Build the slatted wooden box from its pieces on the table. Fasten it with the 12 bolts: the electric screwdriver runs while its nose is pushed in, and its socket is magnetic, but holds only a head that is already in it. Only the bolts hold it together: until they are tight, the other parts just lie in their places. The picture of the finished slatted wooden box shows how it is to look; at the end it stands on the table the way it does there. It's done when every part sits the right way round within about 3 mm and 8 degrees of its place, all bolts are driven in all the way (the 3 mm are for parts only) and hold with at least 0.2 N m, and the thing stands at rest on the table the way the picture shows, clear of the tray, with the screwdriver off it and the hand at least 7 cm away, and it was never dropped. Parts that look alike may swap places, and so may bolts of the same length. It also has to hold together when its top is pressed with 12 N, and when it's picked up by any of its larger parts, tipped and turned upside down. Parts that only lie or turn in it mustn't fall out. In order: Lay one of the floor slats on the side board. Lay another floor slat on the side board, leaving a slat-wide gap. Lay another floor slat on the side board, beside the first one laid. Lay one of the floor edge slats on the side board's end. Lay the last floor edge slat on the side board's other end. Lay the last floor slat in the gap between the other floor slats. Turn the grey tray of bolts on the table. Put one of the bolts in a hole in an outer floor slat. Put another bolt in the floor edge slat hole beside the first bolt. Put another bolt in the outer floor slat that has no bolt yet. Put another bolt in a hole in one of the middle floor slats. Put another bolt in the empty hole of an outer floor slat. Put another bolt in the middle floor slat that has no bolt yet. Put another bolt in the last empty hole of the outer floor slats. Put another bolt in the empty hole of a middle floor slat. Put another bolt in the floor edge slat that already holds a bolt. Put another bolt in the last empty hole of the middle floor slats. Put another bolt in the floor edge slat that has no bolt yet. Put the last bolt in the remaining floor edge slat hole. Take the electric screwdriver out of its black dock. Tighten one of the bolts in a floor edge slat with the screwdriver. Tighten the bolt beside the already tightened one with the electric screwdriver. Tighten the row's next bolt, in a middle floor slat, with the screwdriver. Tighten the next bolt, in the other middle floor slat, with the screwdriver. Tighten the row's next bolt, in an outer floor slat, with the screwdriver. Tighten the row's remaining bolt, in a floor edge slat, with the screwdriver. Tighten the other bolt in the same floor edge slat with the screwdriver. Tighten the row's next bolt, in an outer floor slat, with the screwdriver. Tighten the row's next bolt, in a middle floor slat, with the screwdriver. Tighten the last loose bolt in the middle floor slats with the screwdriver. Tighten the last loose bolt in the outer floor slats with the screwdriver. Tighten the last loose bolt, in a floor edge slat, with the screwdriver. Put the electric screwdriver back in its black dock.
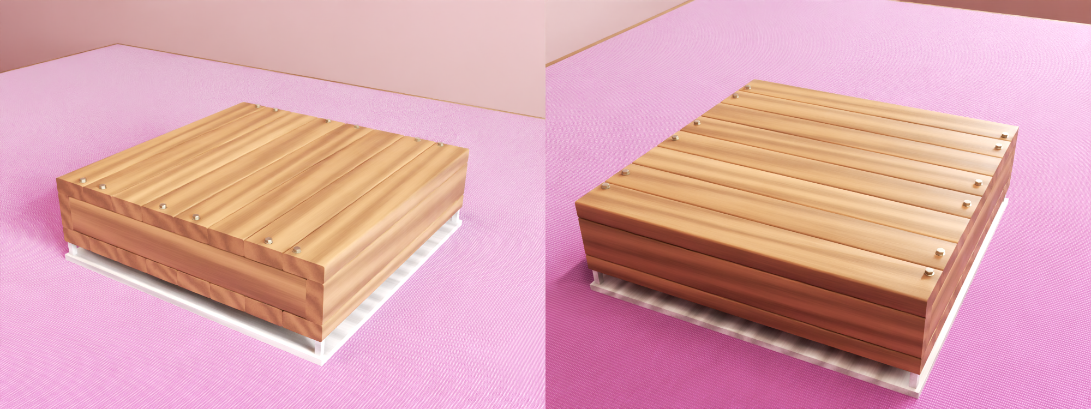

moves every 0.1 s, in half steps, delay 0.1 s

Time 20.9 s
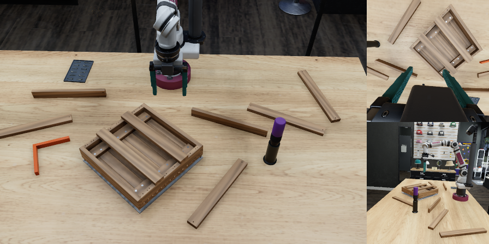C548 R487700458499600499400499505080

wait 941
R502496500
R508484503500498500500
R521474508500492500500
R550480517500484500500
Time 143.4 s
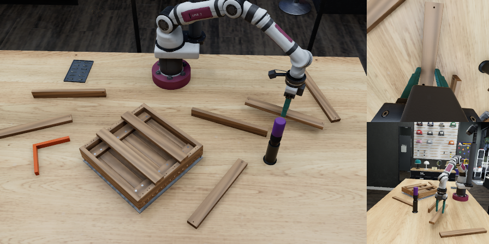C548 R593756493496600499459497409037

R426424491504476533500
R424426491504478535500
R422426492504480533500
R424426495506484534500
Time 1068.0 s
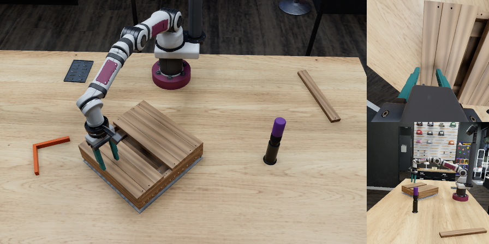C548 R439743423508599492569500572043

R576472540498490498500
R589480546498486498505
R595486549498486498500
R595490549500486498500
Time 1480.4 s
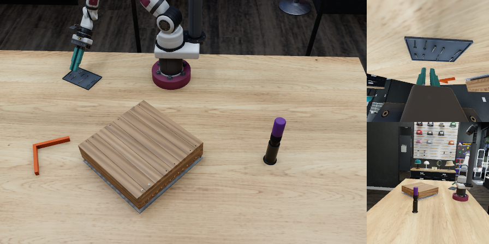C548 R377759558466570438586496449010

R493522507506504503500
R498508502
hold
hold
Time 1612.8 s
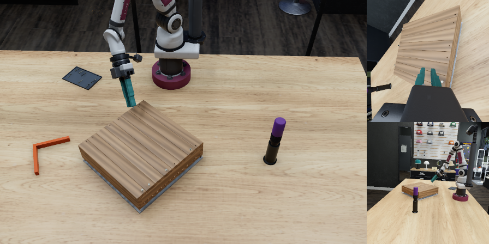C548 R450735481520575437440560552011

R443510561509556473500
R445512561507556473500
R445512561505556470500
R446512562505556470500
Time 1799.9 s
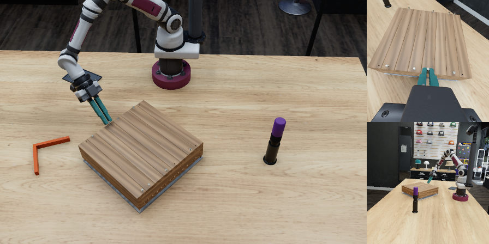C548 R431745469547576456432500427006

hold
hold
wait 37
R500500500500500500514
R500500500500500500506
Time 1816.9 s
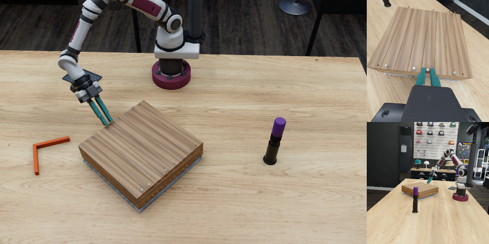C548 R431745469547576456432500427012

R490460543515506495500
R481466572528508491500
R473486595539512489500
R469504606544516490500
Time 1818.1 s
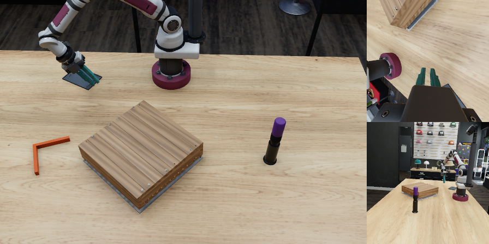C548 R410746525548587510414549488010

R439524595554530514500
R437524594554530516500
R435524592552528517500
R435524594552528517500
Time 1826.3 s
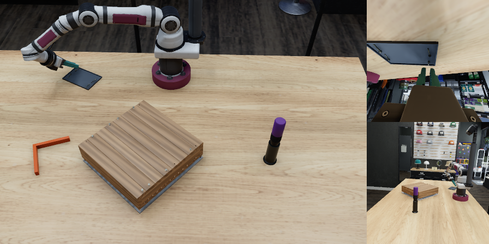C548 R378763571542571557420500559010

R498520500
R498520500
R500516500
R500508500500496500500
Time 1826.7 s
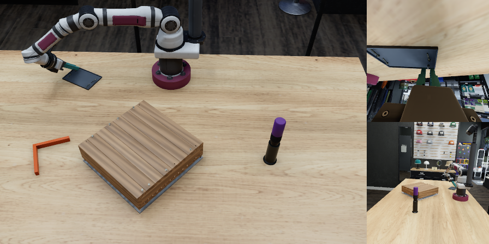C548 R378766571542571557420500560010

hold
R500500500500496502500
R500500500500496502500
R500500498500494500500
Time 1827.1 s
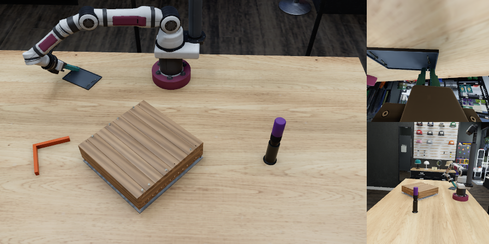C548 R378767571540571558418500557010

hold
R500502500
R500504500500498500500
R500504498500498500490
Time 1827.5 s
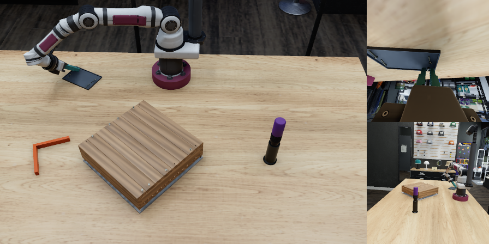C548 R378767571539571559417500555010

hold
hold
hold
hold
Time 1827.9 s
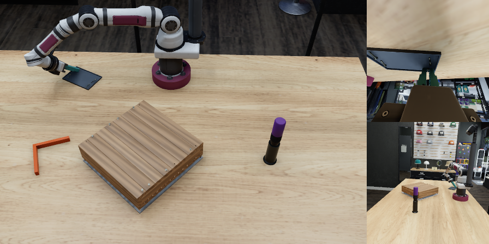C548 R378768571538571559416500554006

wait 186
R500498500
R500488500
R501472496498500500500
R510458477492496497500
R522452455483492491500
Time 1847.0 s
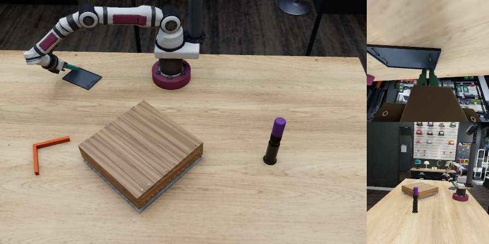C548 R378765571538572559416500554006

R532456433474486487500
R539464417466482484500
R543472408462480483500
R541478404460478483500
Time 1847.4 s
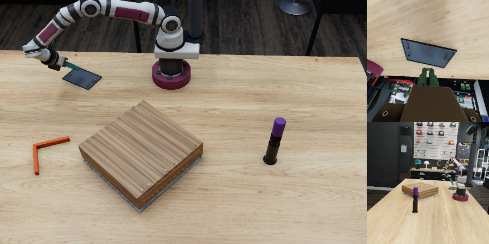C548 R384756557538578550411515544006

R540482401458476484500
R538482401456474484500
R534480398456472486500
R531480396456472486500
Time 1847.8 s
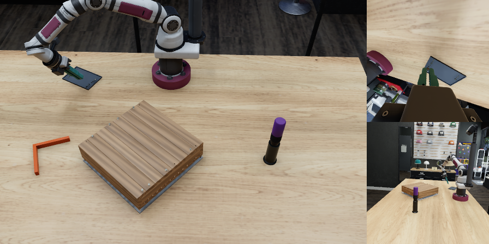C548 R392752536539586533408535519006

R529480395453470488500
R526480397453470490500
R524478397453470490500
R524478397455470490500
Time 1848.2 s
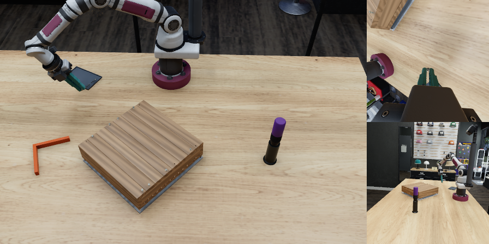C548 R399747515542590514411543486006

R524478397455470492500
R523478394456472494500
R521476394456472496500
R520476396456474496500
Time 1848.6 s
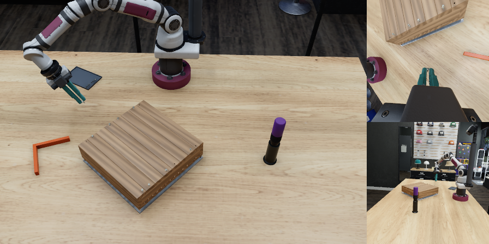C548 R404742492546589495420539453006

R521478394458474497500
R523480394458474497500
R524484397458476499500
R524490401460478499500
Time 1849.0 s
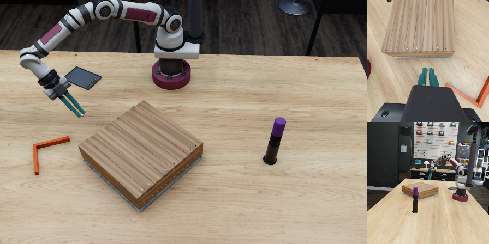C548 R408738470551584480434523429006

R521504416468482498500
R515518438476488500500
R507524463484494501500
R501524484492498501500
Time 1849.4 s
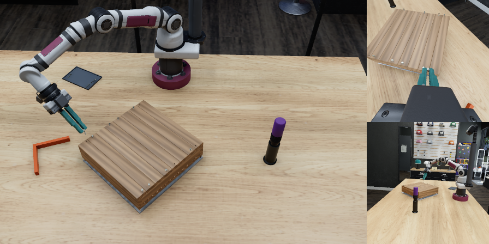C548 R413738453555577469445506417006

R499516496
hold
hold
hold
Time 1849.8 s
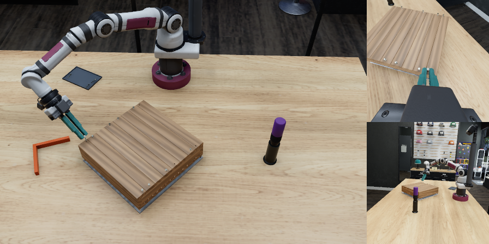C548 R413742451555576467446503416006

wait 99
R500502500
R500506500
R500506500
R500504500
R498504500
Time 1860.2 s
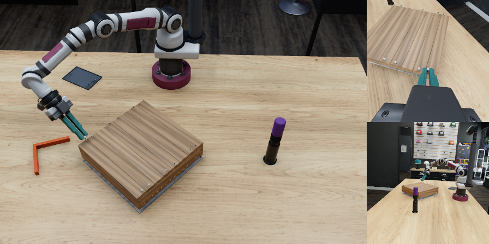C548 R413742451555576467446503416006

hold
R500502500
R500502500
R500502500
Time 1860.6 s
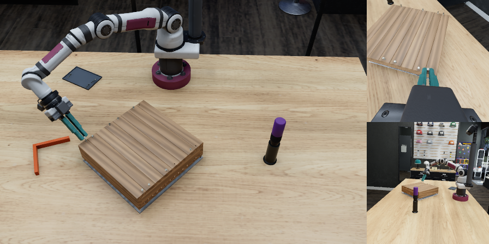C548 R413743451555576467446503416006

R500502500
R500504500
hold
R500504500
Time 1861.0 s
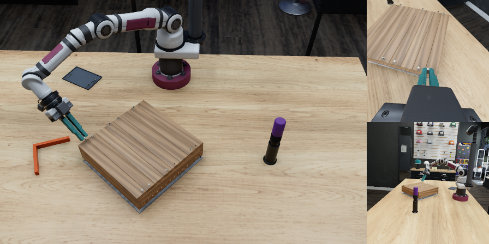C548 R413744451555576467446503416006

R500506500
R500508500
R500508500
hold
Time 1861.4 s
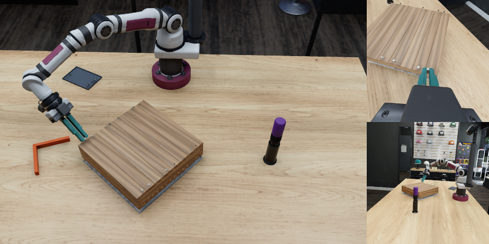C548 R413745451555576467446503416006

hold
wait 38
R500500500500500500514
R500500500500500500506
hold
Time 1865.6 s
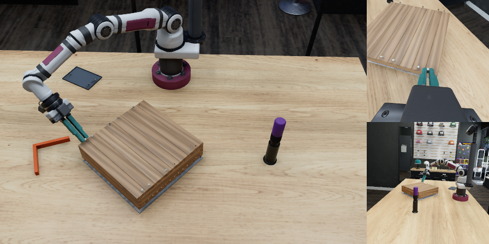C548 R413745451555576467446503416006

hold
hold
hold
hold
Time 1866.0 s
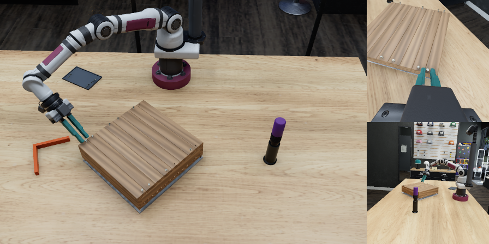C548 R413745451555576467446503416012

hold
hold
hold
hold
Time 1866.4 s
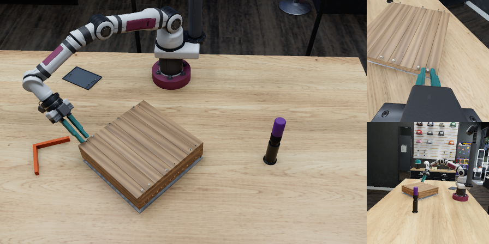C548 R413745451555576467446503416012

hold
hold
hold
hold
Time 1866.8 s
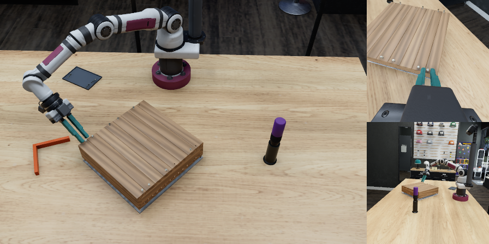C548 R413745451555576467446503416012

hold
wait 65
R500494500
R500478500
R498464510503510496500
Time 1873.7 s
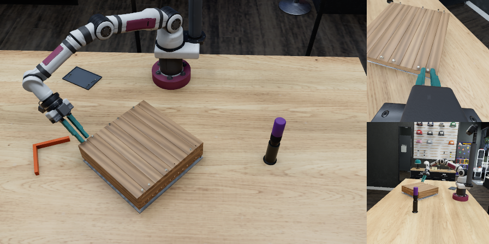C548 R413745451555576467446503416012

R495458528508528487500
R492462543512542478500
R489474551515550472500
R489486553515554470500
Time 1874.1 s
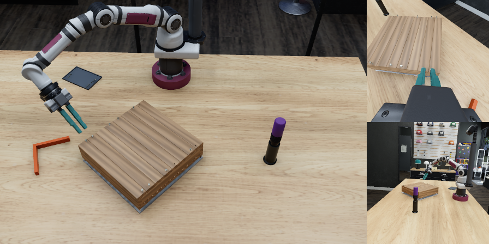C548 R412737456555574460432512428012

R491494553517552471500
R490496555518552469500
R488500555516552468500
R489502553514552468500
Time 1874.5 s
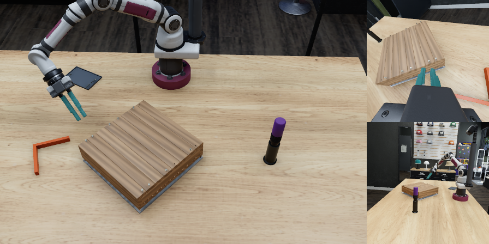C548 R410735467551567446414536462012

R489502551514552466500
R489504551516552466503
R491506551514552466500
R491506551513552464500
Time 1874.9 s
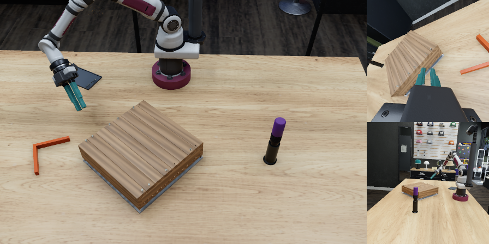C548 R407735478543561434419558502012

R491508551513550464496
R489508551512550466500
R489510549511550463500
R492510547509548463500
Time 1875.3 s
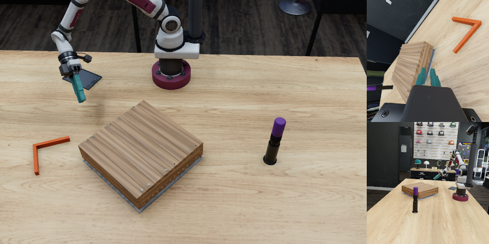C548 R405737490530558424444575535011

R491510549509548463500
R491512549509550463500
R490512547507550463500
R490512547507550463500
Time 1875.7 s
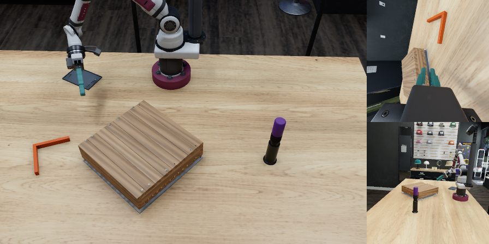C548 R403739500516556418484583554011

R490514547505548462500
R492514547503548462500
R492514547503548460500
R490516547503548460500
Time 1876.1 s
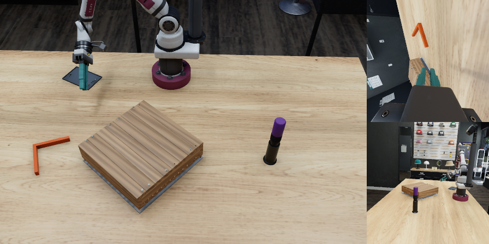C548 R401742510500556417529580553011

R490516547503550462500
R490516545501550462500
R490518545499550461500
R490518545499550461500
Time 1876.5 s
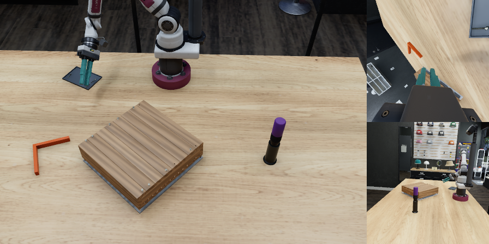C548 R399745521486558420568564535011

R492518545498548463500
R492520545498548463500
R492522545497550461500
R490524545496550463500
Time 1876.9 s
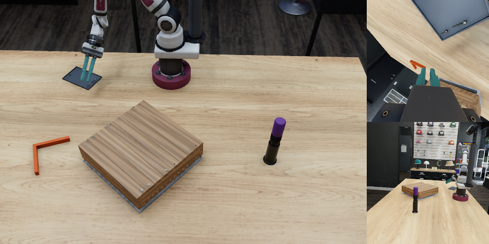C548 R397749531474562426591541503011

R490528545494550462500
R492534545494550464500
R493538541496546467500
R494536533497538473500
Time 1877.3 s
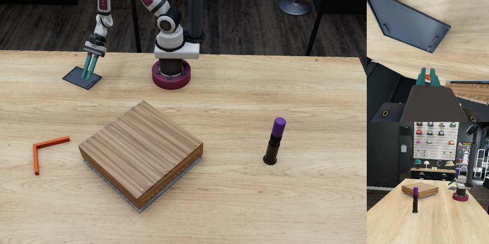C548 R395755541466567434593514466011

R496534522497524483500
R498526512499512492500
hold
hold
